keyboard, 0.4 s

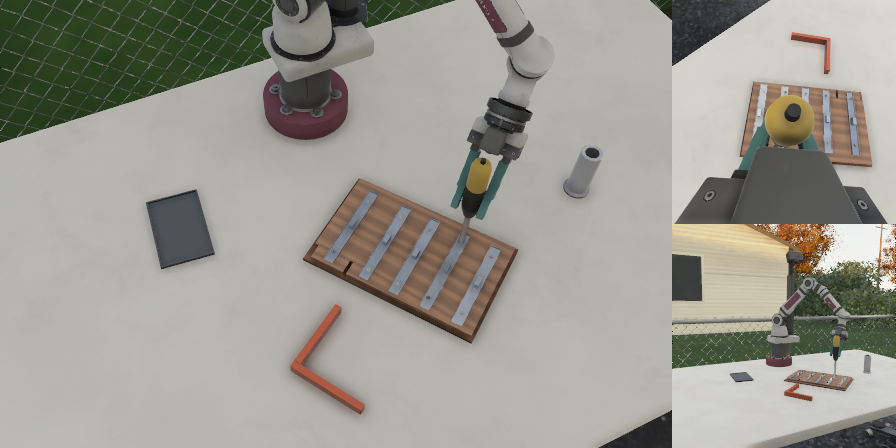R 215 928 662, -31 78 -55, -87 0 49, 32. Camera 1071, 0 83 56, 100 0 0

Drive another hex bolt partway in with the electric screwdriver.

> d1 r7 q2 x32
